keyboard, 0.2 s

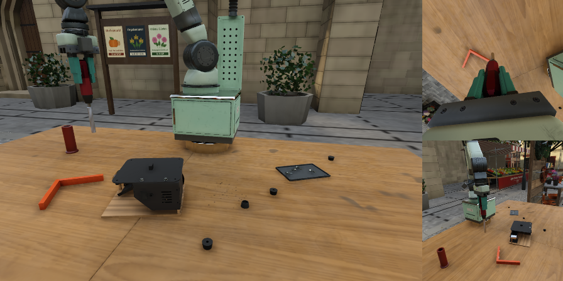R -387 44 716, 1 100 -1, 53 0 85, 30. Camera 353, 0 32 95, 100 0 0

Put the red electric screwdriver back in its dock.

> a33 r2 w30 x30
